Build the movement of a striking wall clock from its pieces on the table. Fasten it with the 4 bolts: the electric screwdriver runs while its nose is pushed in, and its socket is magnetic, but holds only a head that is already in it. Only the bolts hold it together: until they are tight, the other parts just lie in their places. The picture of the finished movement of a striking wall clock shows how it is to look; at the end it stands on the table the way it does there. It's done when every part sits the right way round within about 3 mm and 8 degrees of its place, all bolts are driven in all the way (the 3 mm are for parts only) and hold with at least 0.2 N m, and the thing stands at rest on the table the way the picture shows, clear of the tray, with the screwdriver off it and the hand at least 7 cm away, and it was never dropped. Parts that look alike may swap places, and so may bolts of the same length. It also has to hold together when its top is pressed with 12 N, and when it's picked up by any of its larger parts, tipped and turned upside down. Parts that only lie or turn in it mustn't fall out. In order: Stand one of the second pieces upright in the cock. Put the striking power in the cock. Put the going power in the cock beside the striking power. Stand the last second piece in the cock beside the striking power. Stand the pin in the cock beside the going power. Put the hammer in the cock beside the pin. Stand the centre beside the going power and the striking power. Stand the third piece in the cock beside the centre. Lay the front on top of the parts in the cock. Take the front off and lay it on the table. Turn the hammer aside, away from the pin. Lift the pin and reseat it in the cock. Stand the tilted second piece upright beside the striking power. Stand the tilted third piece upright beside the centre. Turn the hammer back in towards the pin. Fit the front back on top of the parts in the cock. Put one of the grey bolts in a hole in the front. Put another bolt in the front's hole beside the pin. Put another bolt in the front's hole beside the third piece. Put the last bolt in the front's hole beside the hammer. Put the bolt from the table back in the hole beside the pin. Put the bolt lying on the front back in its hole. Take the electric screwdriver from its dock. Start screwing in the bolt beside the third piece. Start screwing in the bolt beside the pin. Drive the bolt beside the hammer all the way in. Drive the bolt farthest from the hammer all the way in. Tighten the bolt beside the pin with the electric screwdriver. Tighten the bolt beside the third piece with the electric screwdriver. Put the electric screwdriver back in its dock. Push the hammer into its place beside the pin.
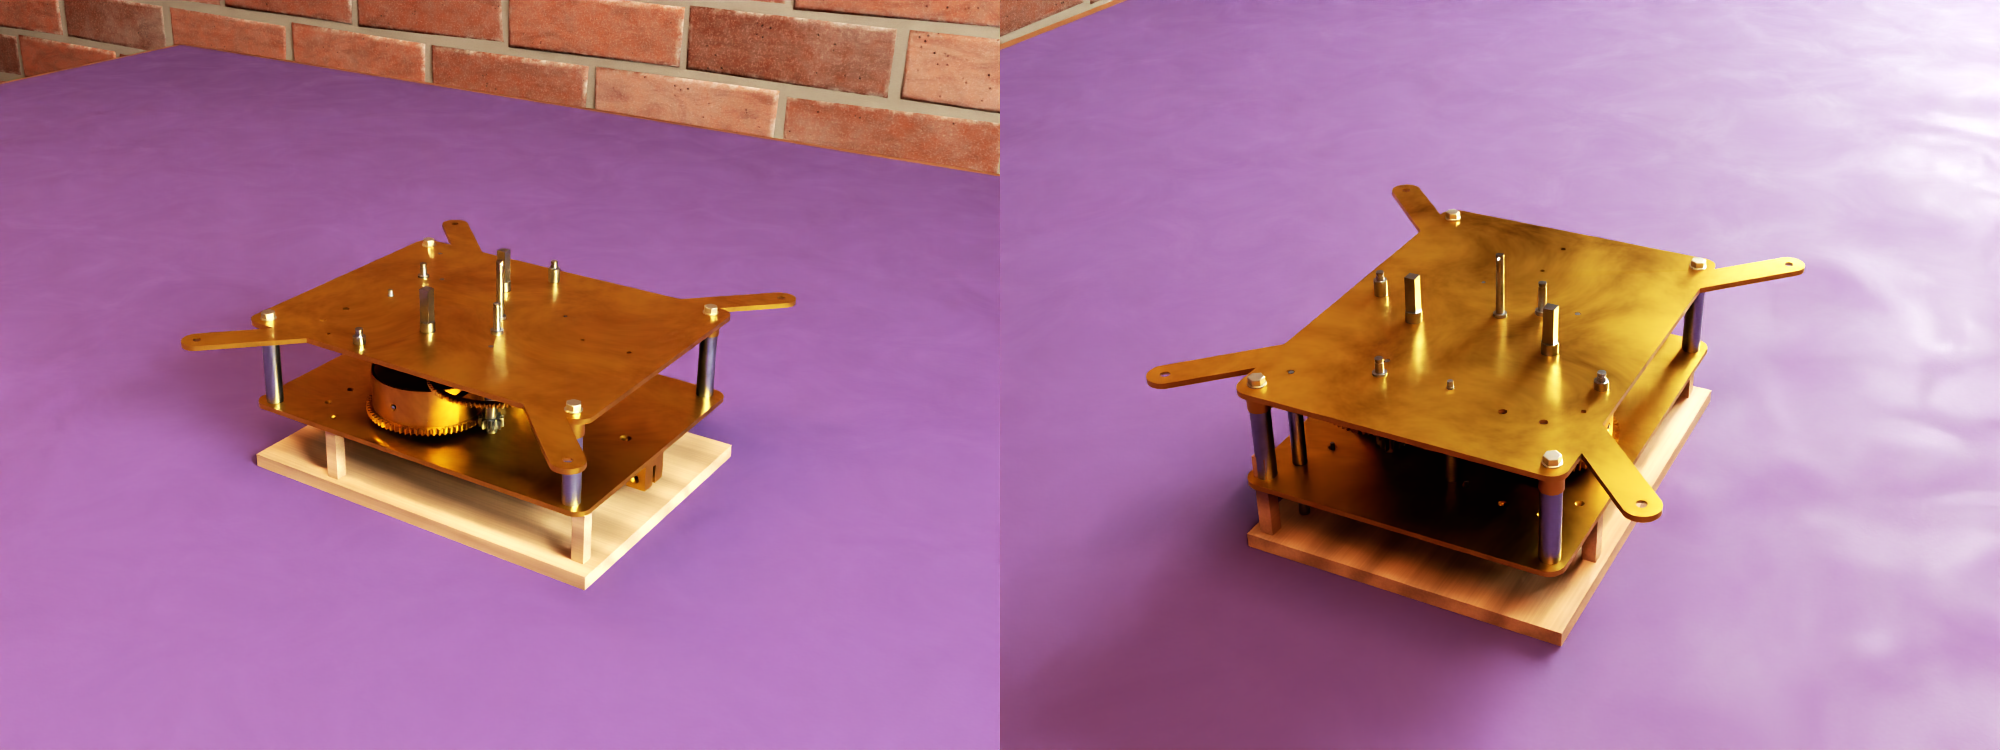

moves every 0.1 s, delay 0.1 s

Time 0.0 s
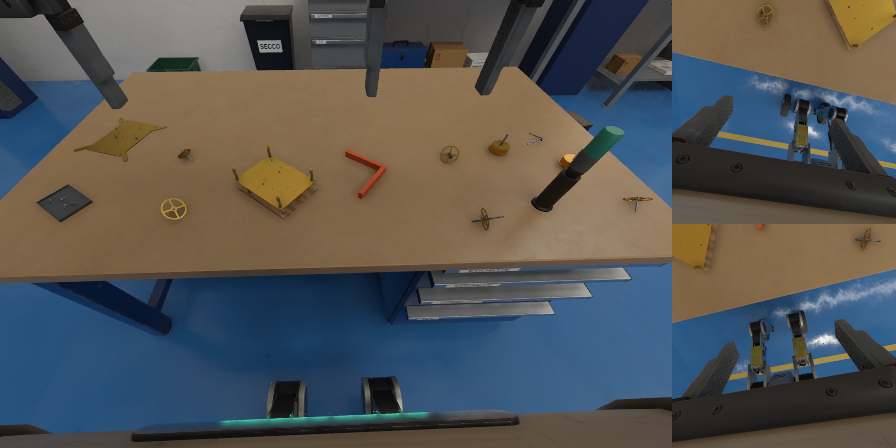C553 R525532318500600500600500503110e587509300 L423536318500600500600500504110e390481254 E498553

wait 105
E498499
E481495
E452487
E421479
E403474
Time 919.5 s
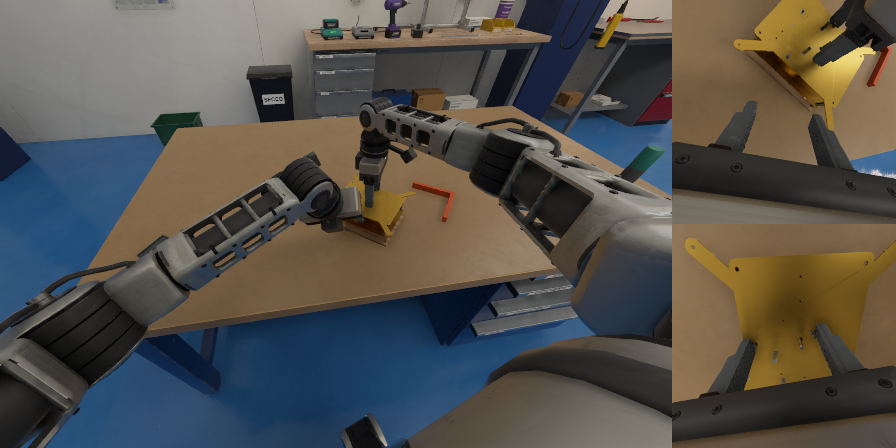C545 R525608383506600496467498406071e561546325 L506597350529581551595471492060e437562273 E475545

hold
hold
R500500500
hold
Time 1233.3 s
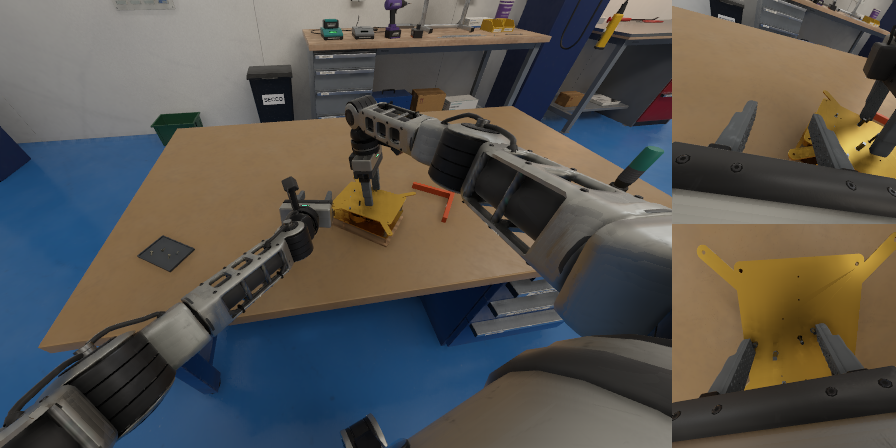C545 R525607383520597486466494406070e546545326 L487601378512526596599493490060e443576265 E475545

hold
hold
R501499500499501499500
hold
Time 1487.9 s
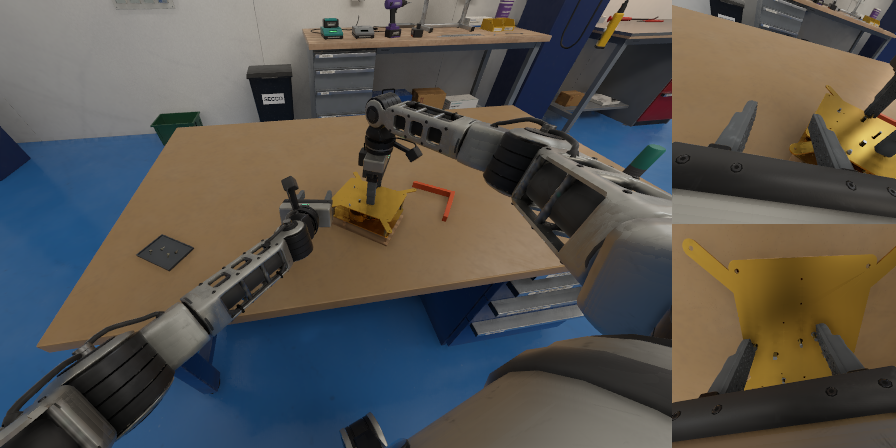C545 R526605383501600499467499406071e566546324 L487601378512526596599493490060e442575265 E475545

hold
hold
hold
hold
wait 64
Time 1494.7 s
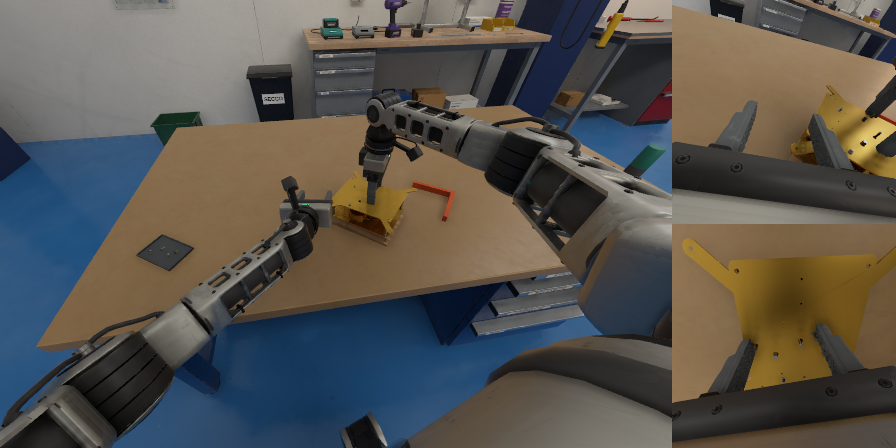C545 R526605383501600499467499406071e566545324 L487601378512526596599493490060e442575265 E475545

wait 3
R500497500
R500496500501500501500
R500495500
R501495500501500501500
R500494500
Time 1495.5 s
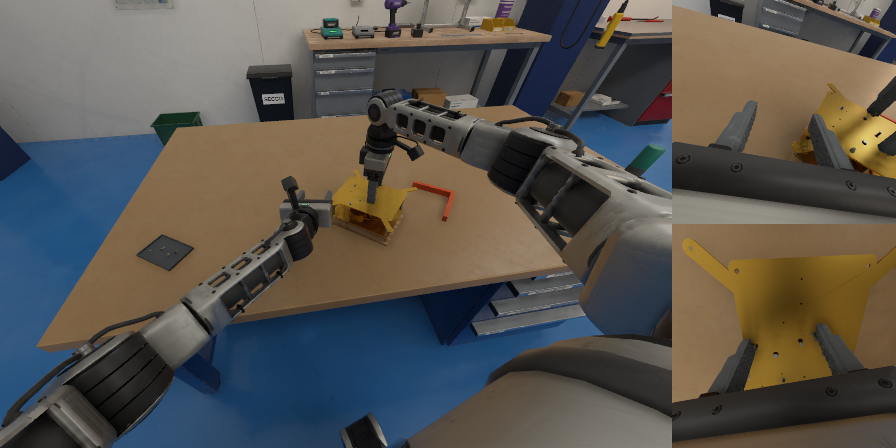C545 R526604383500600500467500406071e567545324 L487601378512526596599493490060e442575265 E475545

R500494499500500501500
R499493499
R500492500500500501500
R500491500
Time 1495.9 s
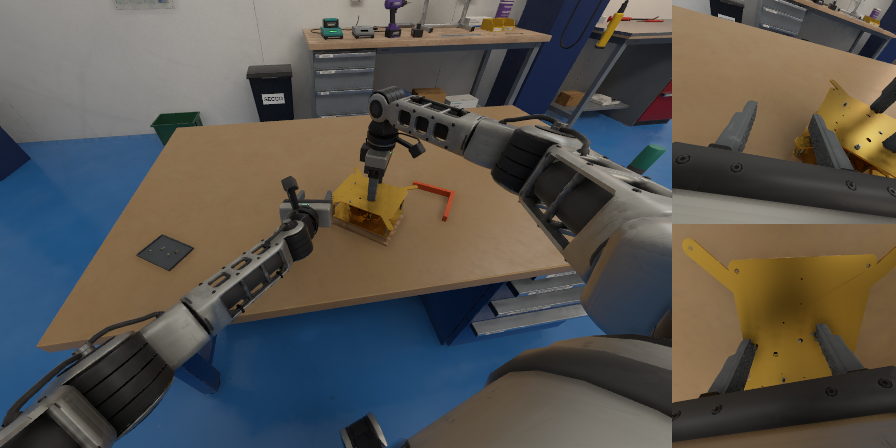C545 R526602383500600500467500405071e568545324 L487601378512526596599493490059e442575265 E475545

R500491499500500501500
R500489499
R500486499
R500483500 L499500500500500500500
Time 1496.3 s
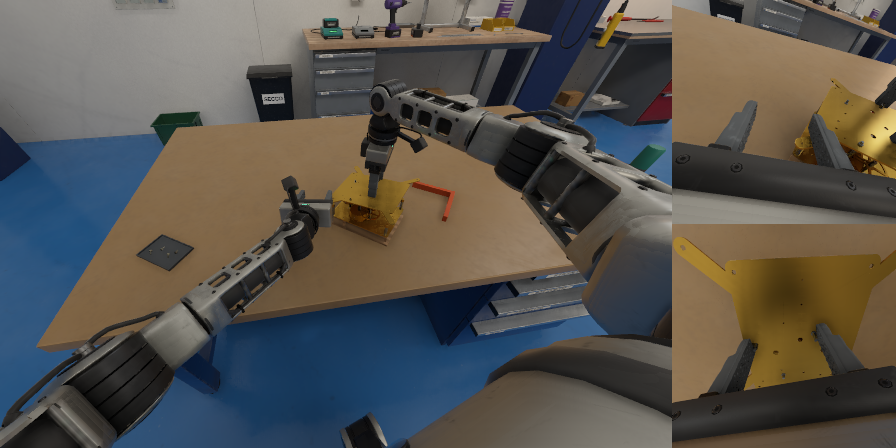C545 R526598382499600501467500406071e569543324 L488600378512526596599493489060e442576265 E475545

R500482500
R499487500
hold
hold
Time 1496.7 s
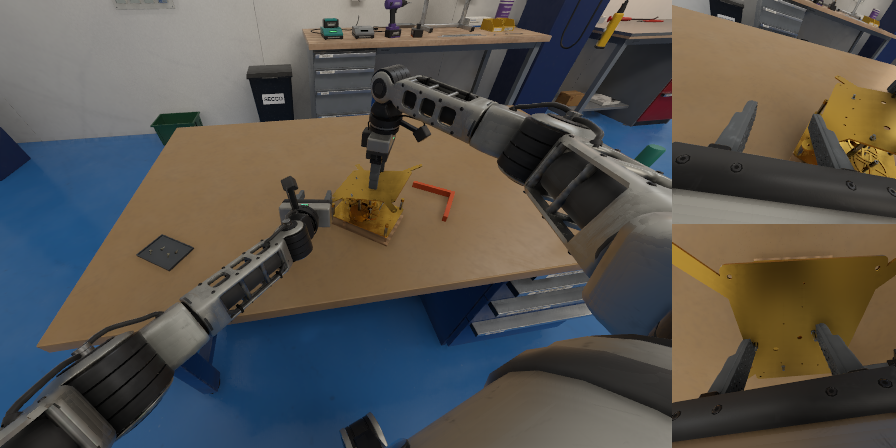C545 R526592383499600500467500405071e569541324 L487601378512526596599493489060e442576265 E475545

R500499500
hold
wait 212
L500498500
L500496499
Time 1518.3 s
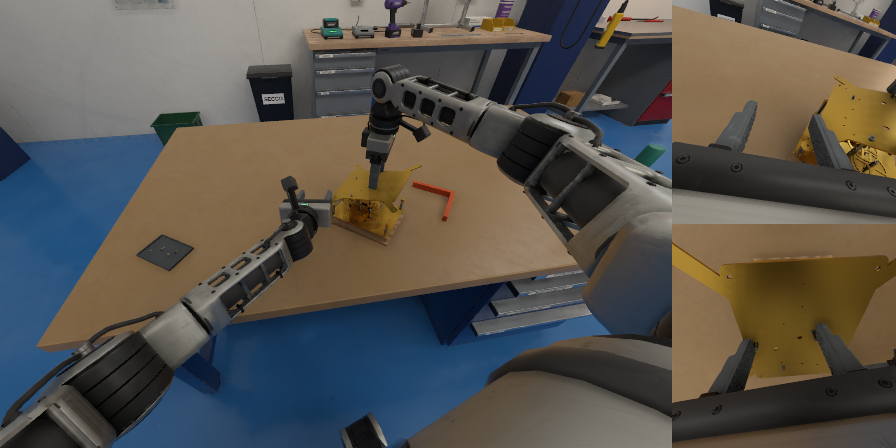C545 R526593383499600500467500405070e569541324 L487601378512526596599493489060e442575265 E475545

L499494497
L498494495
L498494492
L498494489
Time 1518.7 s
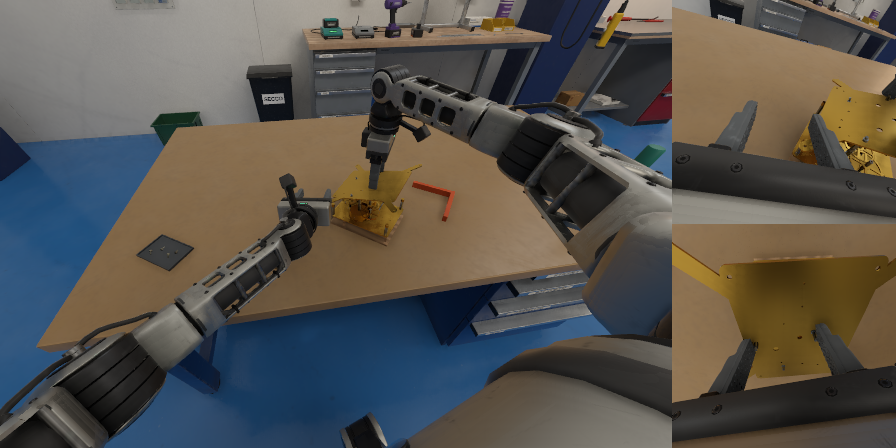C545 R526593383499600500467500405070e569541324 L487598376512526596599493489060e440576264 E475545

L497495489
L497495489e488500496
L497495489
L497494489
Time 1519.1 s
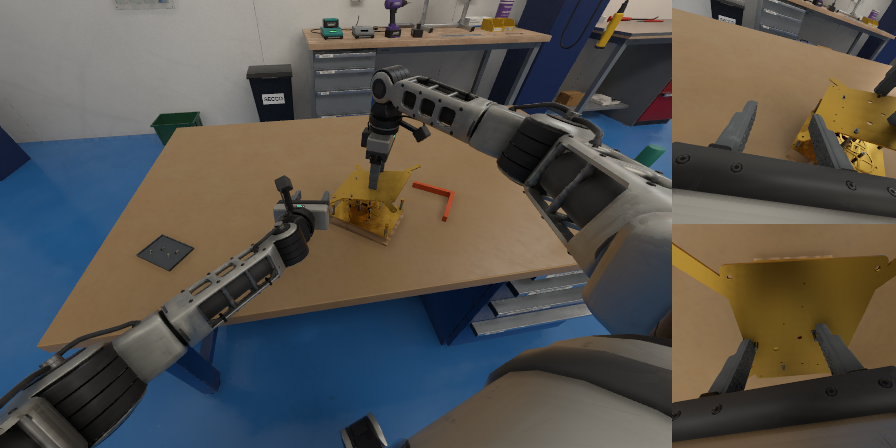C545 R526593383499600500467500405070e569541324 L486596371512526596599493489060e435577262 E475545

L496493486
L495491483
L494489481
L494488481
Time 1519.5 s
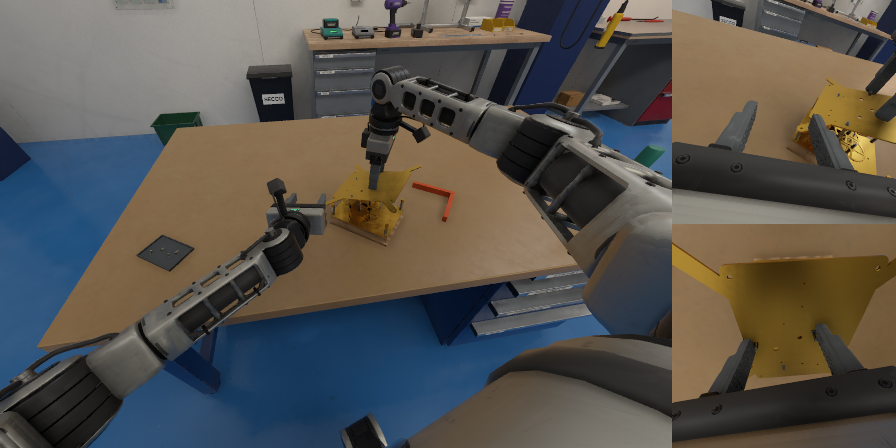C545 R526593383499600500467500405070e569541324 L484593364512526596599493489060e429578259 E475545

L494488481
L494490483
L496494491
hold
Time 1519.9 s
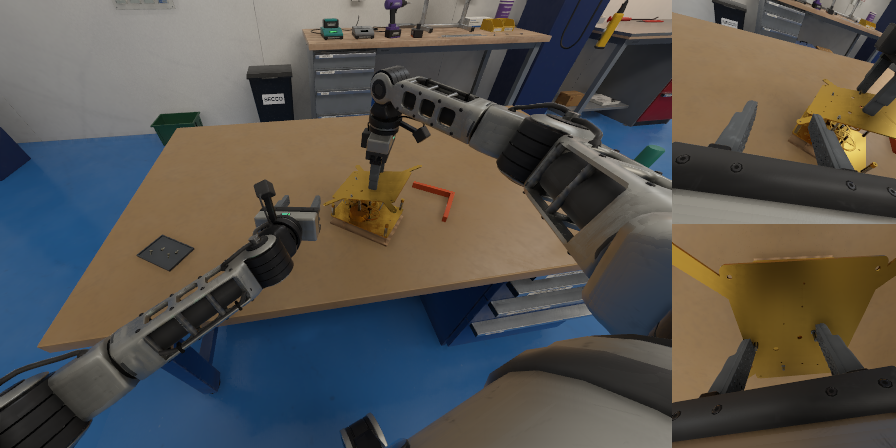C545 R526593383499600500467500405070e569541324 L481588357512526596599493489060e422579255 E475545

hold
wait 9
L500500499
hold
hold
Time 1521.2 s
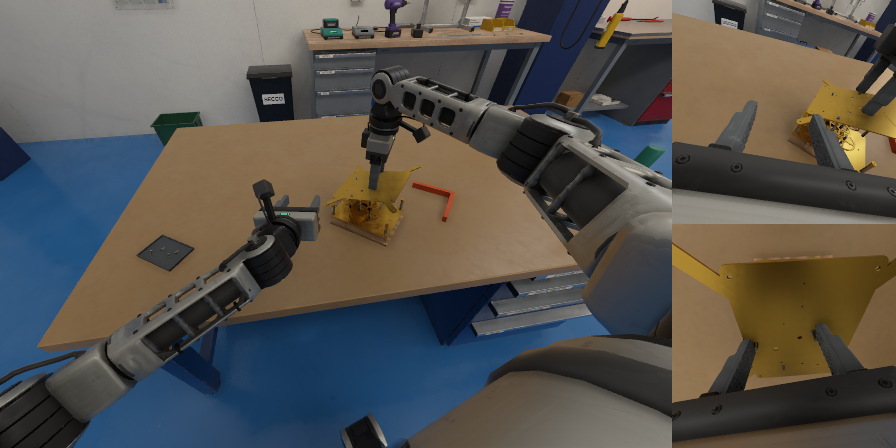C545 R526593383499600500467500405070e569541324 L481588357512526596599493489060e422579255 E475545

L500500500
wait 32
L497499497499500500503
L486499488494500501500e481491498
L473498479489500501495
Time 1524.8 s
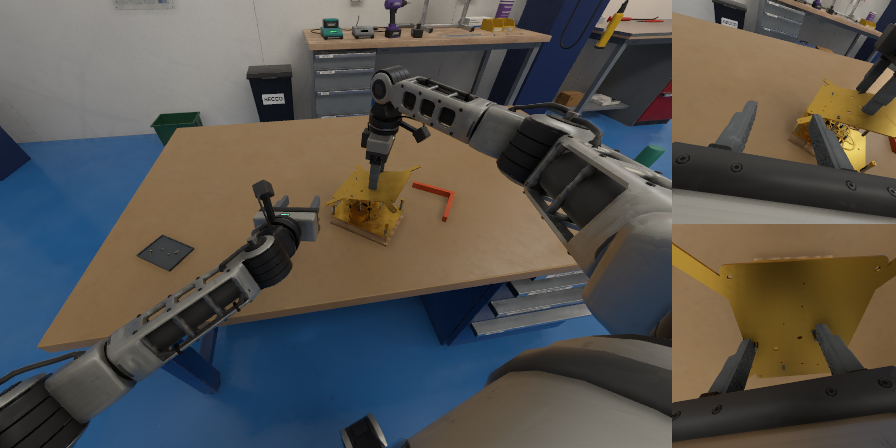C545 R526593383499600500467500405070e569541324 L481588356512526596599493489061e421579255 E475545

L464499471485500502500
L460499467482500503500
L458498466481500503500e459472486
L457498466481500502496
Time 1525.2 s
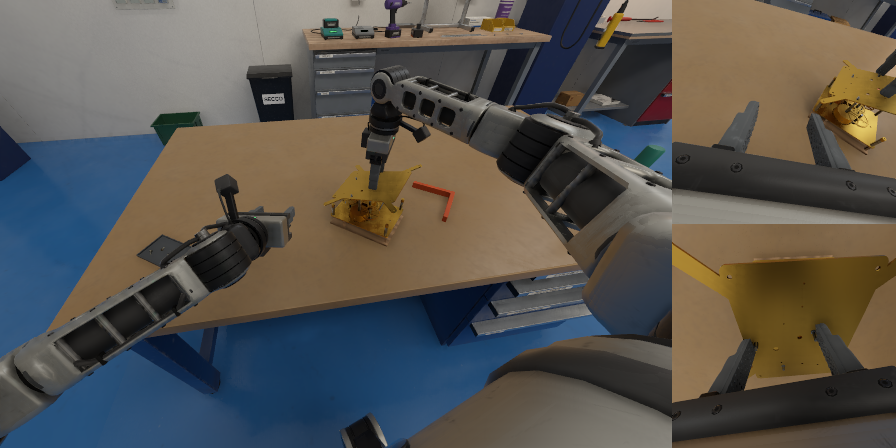C545 R526593383499600500467500405070e569541324 L467588345511546588599493491056e406572250 E475545

L456498465481500502500
L455498465481500503500
L455497464481500503500e471470476
L456496462481500502496
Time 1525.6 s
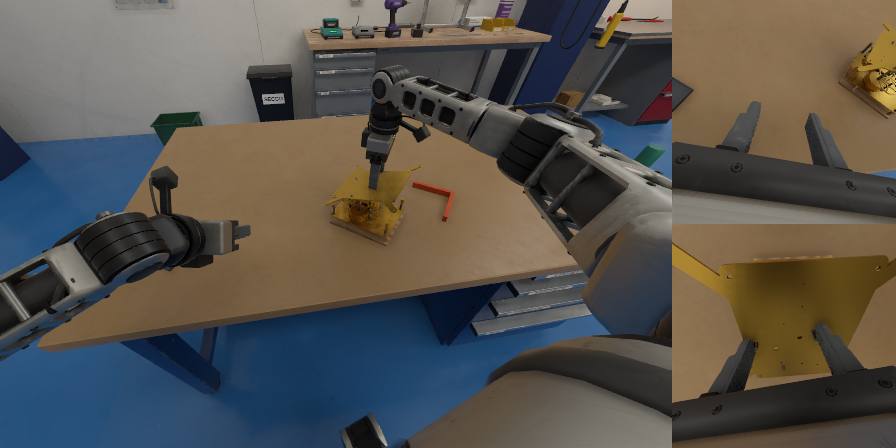C545 R526593383499600500467500405070e569541324 L448586330509569572600495493052e391560241 E475545

L455496462481500502500
L455496463481500503500
L455494464481500503500
L455493464481500502496
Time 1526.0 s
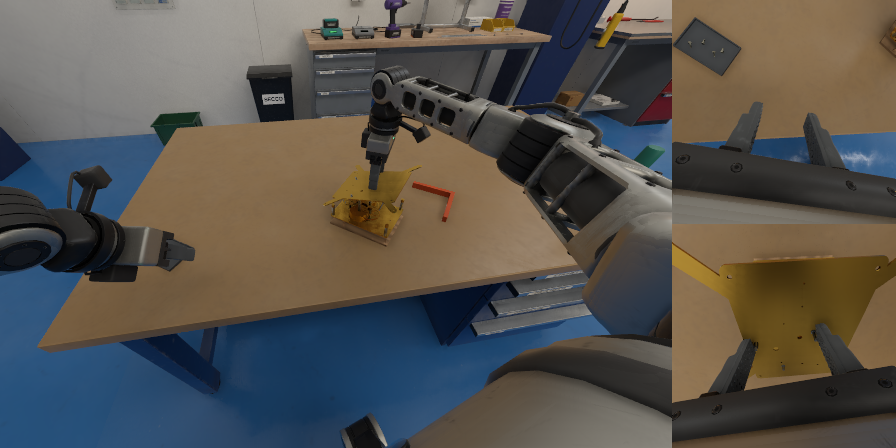C545 R526593383499600500467500405070e569541324 L429585313506586551600496494048e381549230 E475545

L455495464481500502500
L455495463481500503497
L456494461481500503500
L457492461482500502500
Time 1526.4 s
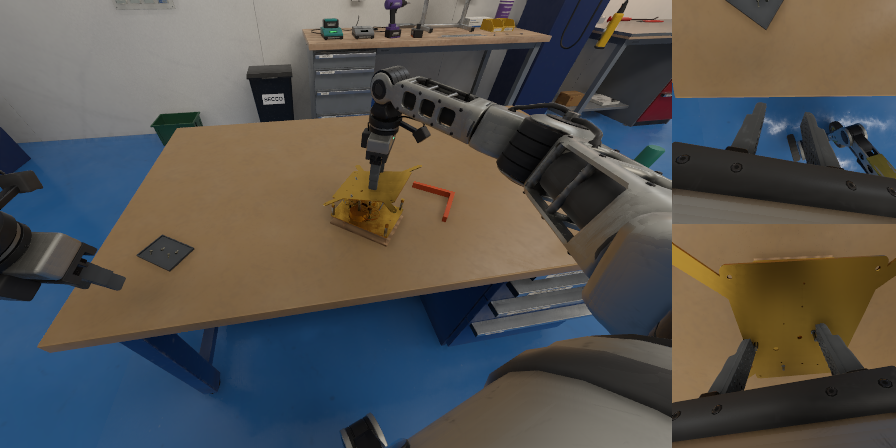C545 R526593383499600500467500405070e569541324 L409583298503597525600498495041e377542220 E475545

L462493467484500502500e497488487
L470495477487500502500
L483498488
L494500496497499500503
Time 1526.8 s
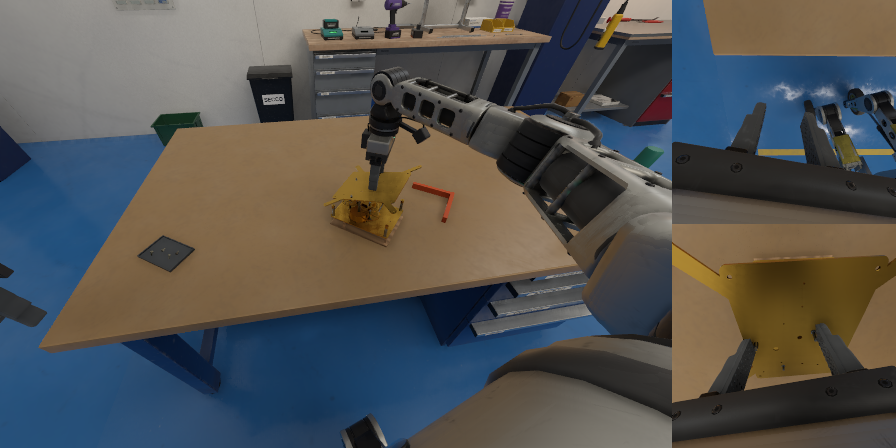C545 R526594383499600501467500405070e569542324 L394580284500600502600500495041e375538214 E475545

hold
L500500500500500501496
hold
hold
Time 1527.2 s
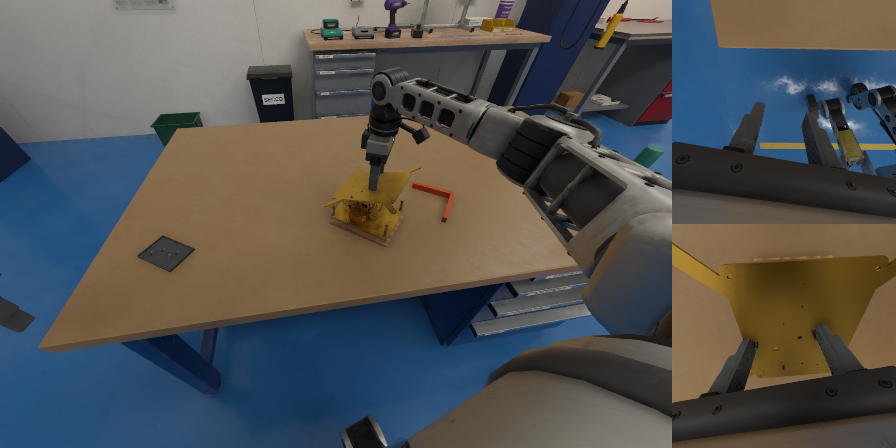C545 R526594383499600500467500405070e569542324 L392580283500600500600500495040e375538214 E475545

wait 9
R500498500
R501492500
R500486499
R496484497500499501500
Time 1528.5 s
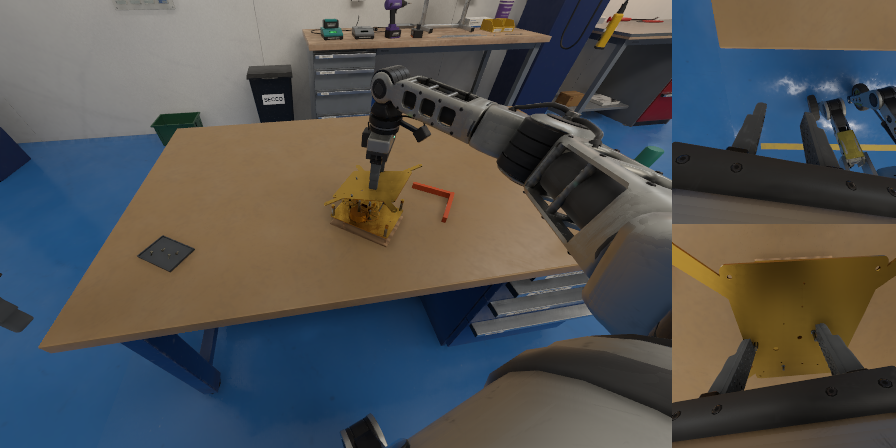C545 R526592383499600500467500405070e569541324 L392580283500600500600500495040e375538214 E475545

R490486495500498502500
R481491492500495503500
R472497489499493504500
R467501486499493505500
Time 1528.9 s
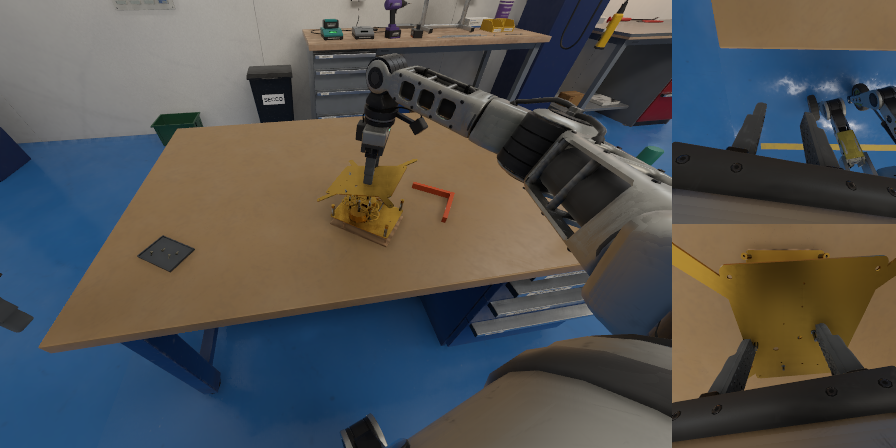C545 R520588380496600500473499404070e569540325 L392580283500600500600500495040e375538214 E475545

R467502486499493505500
R469502486500493505500e491502502
R469502487500493505500
R469504487499492505500
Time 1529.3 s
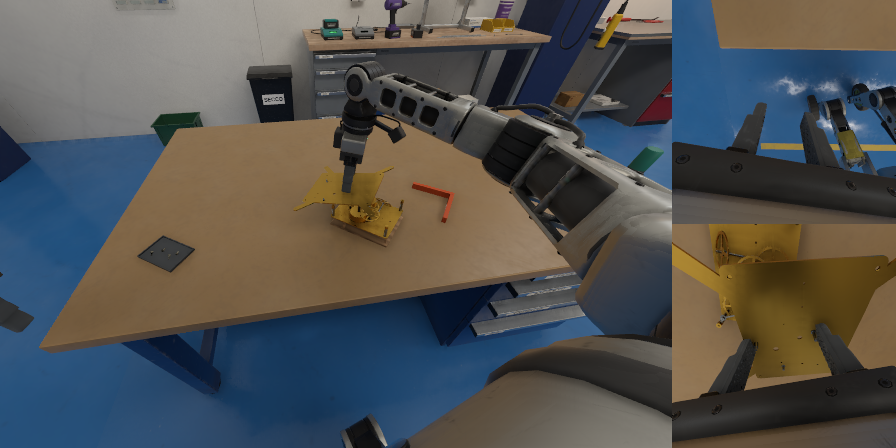C545 R506590374489599499483497402070e565542325 L392581283500600500600500495040e375538214 E475545

R470506488499492505500
R471508488500493505500
R473511487501494505500
R472513487501494504500
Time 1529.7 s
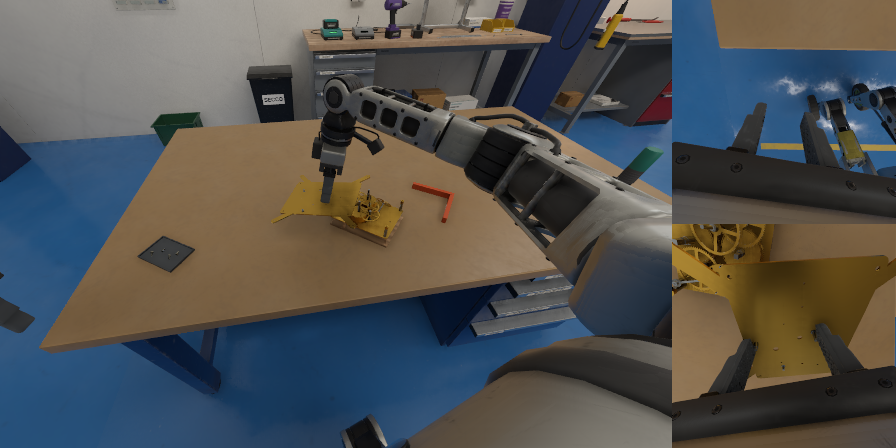C545 R493593369482598497495496400070e559545326 L392581283500600500600500495040e375538214 E475545

R471512488500493504500
R471512488500493505500e486507501
R472513489500494505500
R472514488500494505500
